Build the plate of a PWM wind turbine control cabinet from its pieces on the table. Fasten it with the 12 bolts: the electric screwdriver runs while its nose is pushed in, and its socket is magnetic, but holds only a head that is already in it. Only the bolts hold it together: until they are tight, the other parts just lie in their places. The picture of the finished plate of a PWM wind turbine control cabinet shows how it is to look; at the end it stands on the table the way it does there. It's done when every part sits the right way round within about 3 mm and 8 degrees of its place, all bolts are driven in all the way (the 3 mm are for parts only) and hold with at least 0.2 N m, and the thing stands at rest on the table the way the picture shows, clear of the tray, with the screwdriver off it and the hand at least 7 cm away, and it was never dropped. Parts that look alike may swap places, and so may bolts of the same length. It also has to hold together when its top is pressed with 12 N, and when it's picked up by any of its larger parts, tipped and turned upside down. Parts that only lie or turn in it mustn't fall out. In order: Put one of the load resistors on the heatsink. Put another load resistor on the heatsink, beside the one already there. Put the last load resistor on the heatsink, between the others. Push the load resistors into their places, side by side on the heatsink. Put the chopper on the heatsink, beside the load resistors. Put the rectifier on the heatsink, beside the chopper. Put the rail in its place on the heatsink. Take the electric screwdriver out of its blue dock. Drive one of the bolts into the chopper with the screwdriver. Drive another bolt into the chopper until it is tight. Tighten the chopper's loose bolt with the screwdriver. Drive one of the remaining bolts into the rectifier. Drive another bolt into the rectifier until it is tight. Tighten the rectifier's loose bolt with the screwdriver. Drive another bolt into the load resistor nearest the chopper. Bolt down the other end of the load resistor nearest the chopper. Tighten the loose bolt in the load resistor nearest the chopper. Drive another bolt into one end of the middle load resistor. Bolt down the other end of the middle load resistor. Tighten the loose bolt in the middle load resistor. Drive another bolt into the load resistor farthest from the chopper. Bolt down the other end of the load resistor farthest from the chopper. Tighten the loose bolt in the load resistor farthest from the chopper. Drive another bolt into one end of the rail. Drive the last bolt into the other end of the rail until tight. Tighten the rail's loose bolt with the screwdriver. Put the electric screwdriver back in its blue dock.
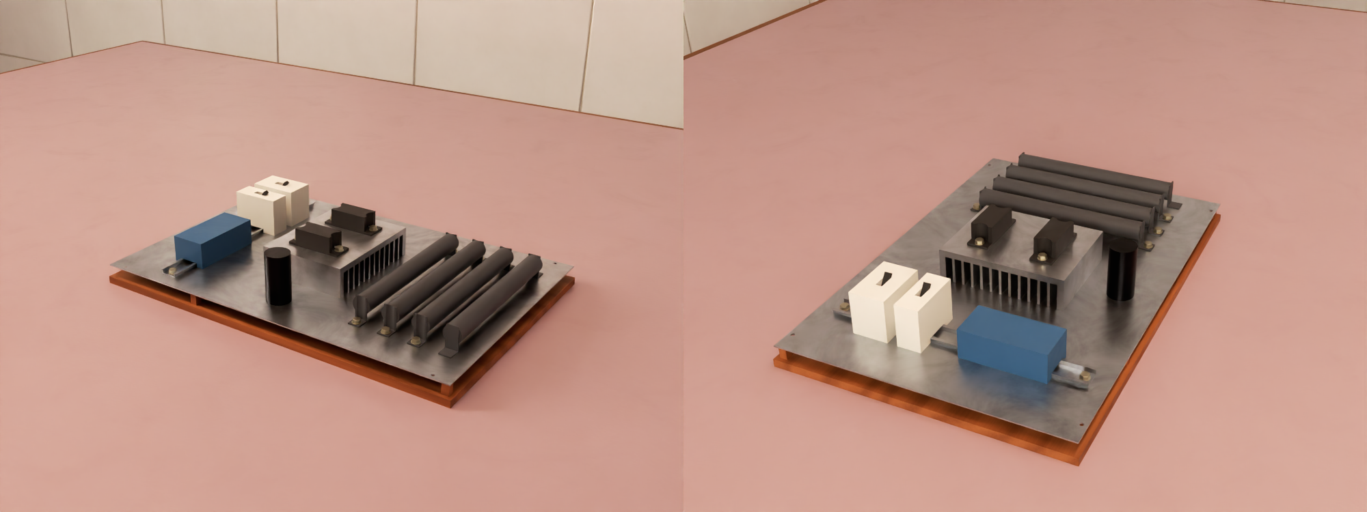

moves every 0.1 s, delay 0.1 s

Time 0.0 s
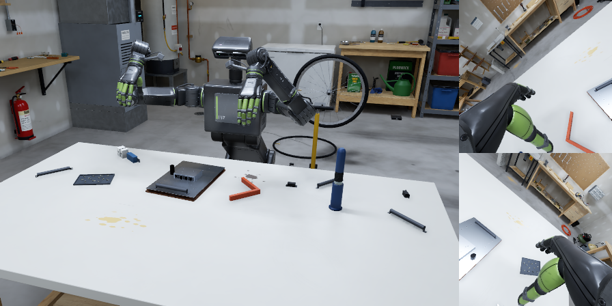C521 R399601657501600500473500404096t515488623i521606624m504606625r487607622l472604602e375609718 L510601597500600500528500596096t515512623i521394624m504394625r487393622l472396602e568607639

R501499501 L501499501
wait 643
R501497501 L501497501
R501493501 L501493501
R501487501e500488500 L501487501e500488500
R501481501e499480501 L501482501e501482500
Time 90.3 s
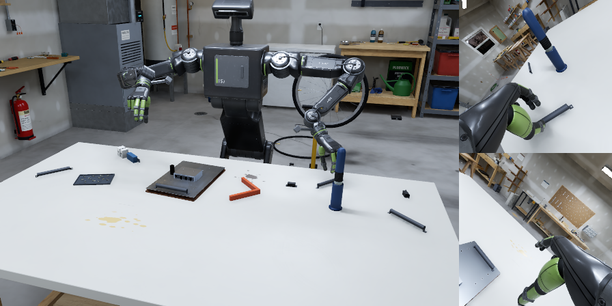C521 R411614633500594466498466406096t515488623i523606624m506606625r490540566l479539560e373593737 L598663627509599486446517582030t515476624i523431626m506431625r490460566l479461560e630575692

L504515501
L504520501
L503519501
L502515500
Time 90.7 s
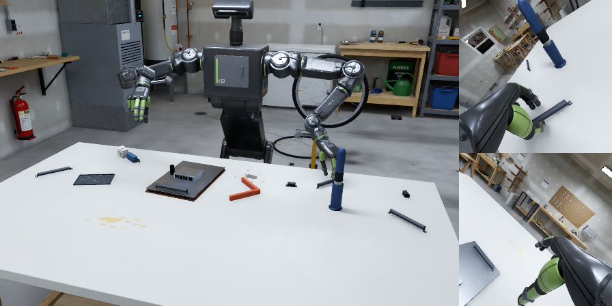C521 R411614633500594466498466406096t515488623i523606624m506606625r490540566l479539560e373593737 L599670627509599486446517582030t515476624i523431626m506431625r490460566l479461560e629577690

L502510499
L502507499
L501506500
L500504500
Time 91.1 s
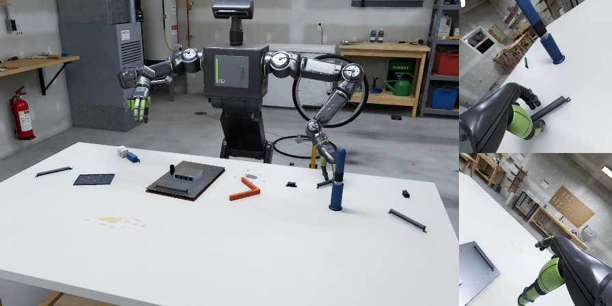C521 R411614633500594466498466406096t515488623i523606624m506606625r490540566l479539560e373593737 L600675626510599486446517582030t515476624i523431626m506431625r490460566l479461560e628580688

hold
hold
Lt500499500i500502500m500501500
Lt500495500i500506500m500505500
Li500506500
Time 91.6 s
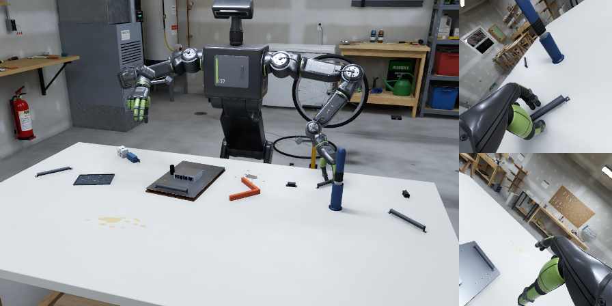C521 R410614633500594466498466406096t515488623i523606624m506606625r490540566l479539560e373593737 L600675626509599486446517582029t515475624i523432626m506431625r490460566l479461560e628581688

Li500506500m500505500
Lt500496500i500506500m500505500
Lt500496500i500506500m500505500
Lt500496500i500507499m500505500
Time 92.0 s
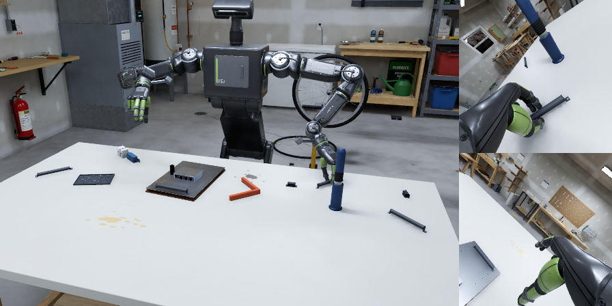C521 R411614633500594466498466406096t515488623i523606624m506606625r490540566l479539560e373593737 L600675626509599486446517582015t515470624i524440626m506438625r490460566l479461560e628581688

Lt500496500i500503499m500505500
Lt500501500i500501499m500505500
Lt500496499i499504499m500501499
Lt501489497i499507498m500504497r500499498l500500498
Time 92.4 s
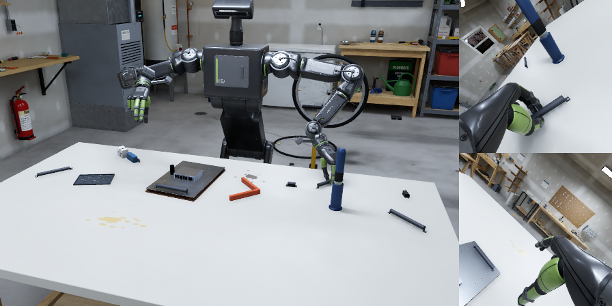C521 R411614633500594466498466406096t515488623i523606624m506606625r490540566l479539560e373593737 L600675626510599486446517582012t515469625i524442626m506442626r490460566l479461560e628581688

Lt501482494i498509497m500506496r500500497
Lt502482494i498510497m500507497l501500497
Lm499507497r500500497
Li498511496r500500497l501499497
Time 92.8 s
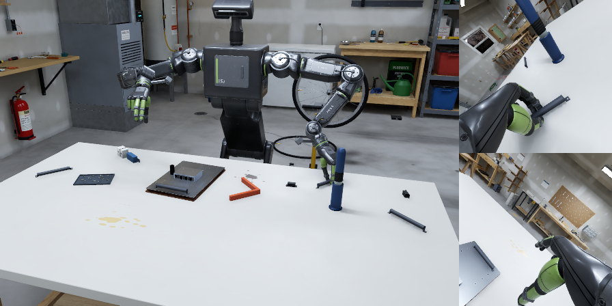C521 R411614633500594466498466406096t515488623i523606624m506606625r490540566l479539560e373593737 L600676626509599486446517582009t515467624i524443626m507442625r491460564l479461557e628581688

Lr500500497
Lr500500497l500500498
Li498510496r499500497l500500498
Ll500500498
Lr500499498l500499498
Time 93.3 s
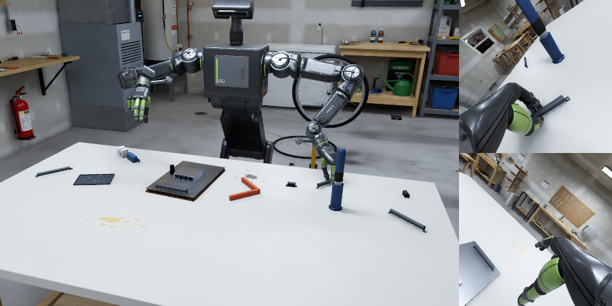C521 R411614633500594466498466406096t515488623i523606624m506606625r490540566l479539560e373593737 L600676626509599486446517582009t515467624i524443626m506443625r490460559l479460553e628581688

hold
Lr500499499l500499499
Lr499499499l500499499
hold
Lt501483494r500499499
Lr500498499
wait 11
L500496502
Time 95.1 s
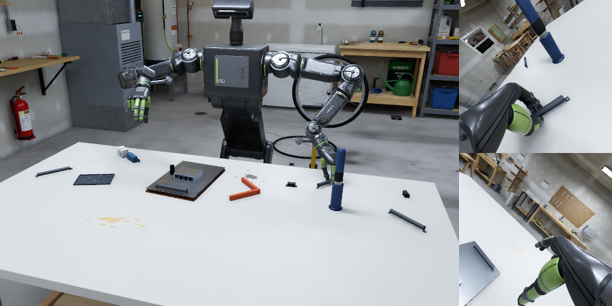C521 R411614633500594466498466406096t515488623i523606624m506606625r490540566l479539560e373593737 L600676626509599486446517582009t515467624i524443626m506443625r490457556l478458551e628581688

L500492502
L500487501
L500483501
L500478502
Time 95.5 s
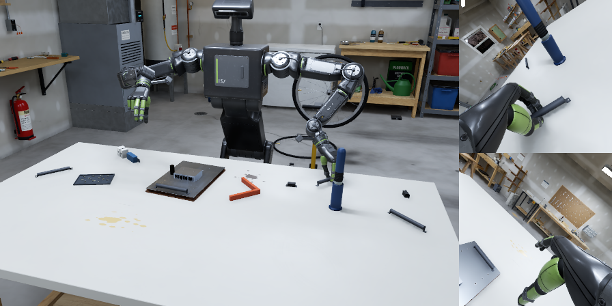C521 R411614633500594466498466406096t515488623i523606624m506606625r490540566l479539560e373593737 L600672626509599486446517582009t515467624i524444626m506443625r490457556l478458551e629580689

L499474502t502483495
L499473501
L499477500
L500484500
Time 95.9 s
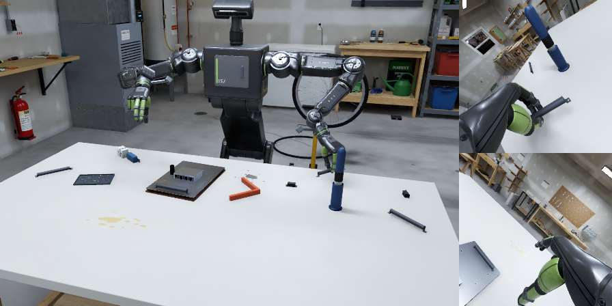C521 R411614633500594466498466406096t515488623i523606624m506606625r490540566l479539560e373593737 L600662626510599486446517582009t514467624i524444626m506443625r490457556l478458551e630574693

L500492501
hold
Lt503482494
hold
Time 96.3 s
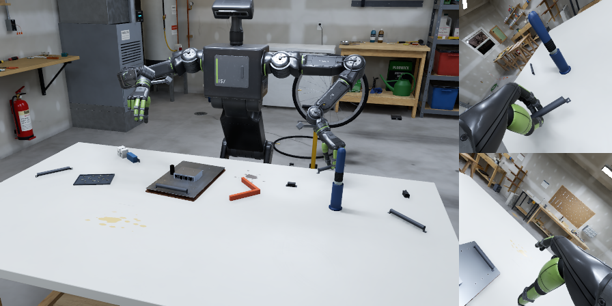C521 R411614633500594466498466406096t515488623i523606624m506606625r490540566l479539560e373593737 L600659626509599486446517582009t514467624i524444626m506443625r490457556l478458551e631572694

hold
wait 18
Li498510496
hold
hold
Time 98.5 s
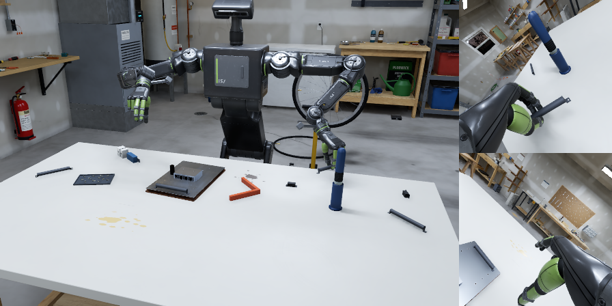C521 R411614633500594466498466406096t515488623i523606624m506606625r490540566l479539560e373593737 L600659626509599486446517582009t515467624i524444626m506443625r490457556l478458551e631572694

hold
L497498500500501500500t503482494
L485498499500503500500m500507497
L471498498500505500500
L460497498500506500500
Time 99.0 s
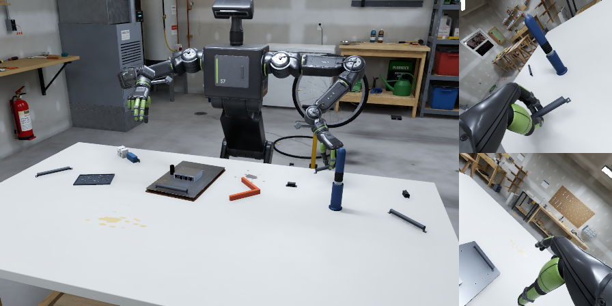C521 R411614633500594466498466406096t515488623i523606624m506606625r490540566l479539560e373593737 L596659626509599486448517584009t515467624i524444626m506443625r490457556l478458551e630573693

L454496497500507500500
L450496496501508500500
L448497495501509500500
L448497496500509500500
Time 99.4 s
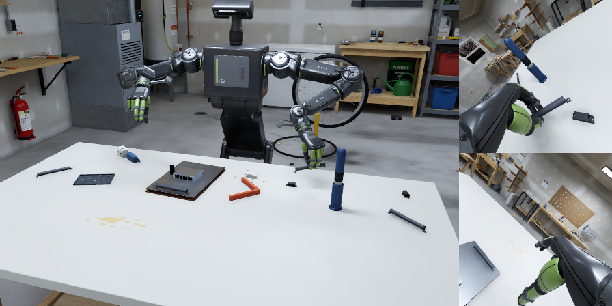C521 R411615633500594466498466406096t515488623i523606624m506606625r490540566l479539560e373593737 L576658624507599486458516589009t515467624i524444626m506443625r490457556l478458551e627583685

L449496496500509501500e478525472
L449497495500509501500
L448498494500509500500
L448497494500508500500t504482494
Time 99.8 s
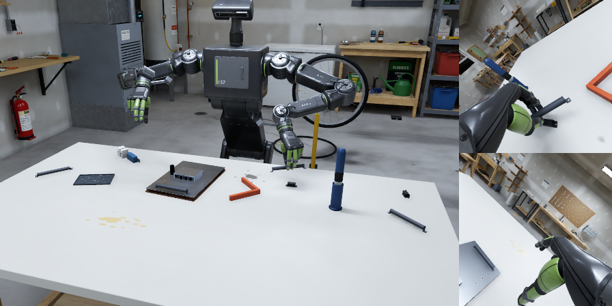C521 R411615633500594466498466406096t515488623i523606624m506606625r490540566l479539560e373594736 L553658621505599485471516594009t515467624i524444626m506443625r490457556l478458551e617594673

L449497495501508500500
L448497496501509500500e464516476
L447497496500509500500t503482494
L448497496500509501500
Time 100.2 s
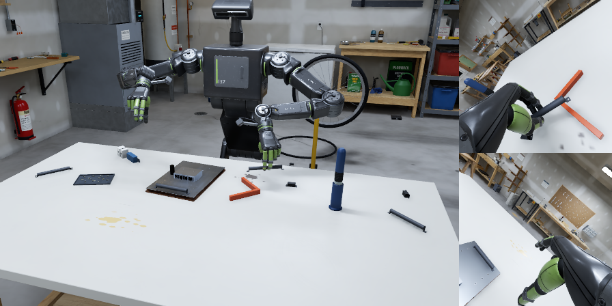C521 R410614633500594466498466406096t515488623i523606624m506606625r490540566l479539560e373594737 L530657618504599486483514598009t516467624i524444626m506443625r490457556l478458551e602604661

L448497496500509501500e459510480
L448497495500509500500
L448497494500509500500
L449496494500509501500
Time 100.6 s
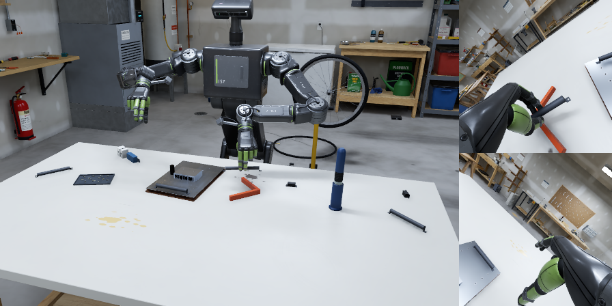C521 R410615633500594466498466406096t515488623i523606624m506606625r490540566l479539560e373593737 L506657615502599486497514599009t516467624i524444626m506443625r490457556l478458551e585609652

L450496494500509501500e459500489
L449496495500508501500
L449495496500508501500
L449496497500509500500e458497494
